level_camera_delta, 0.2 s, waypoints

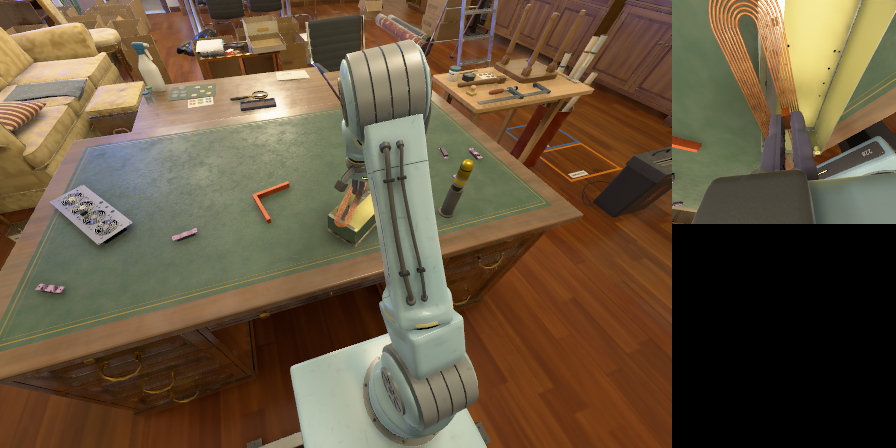R 61 544 591, 0 100 0, 94 0 -34, 7. Base. Camera 1413, 0 76 65, 100 0 0

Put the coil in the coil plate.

R545505523500522500493
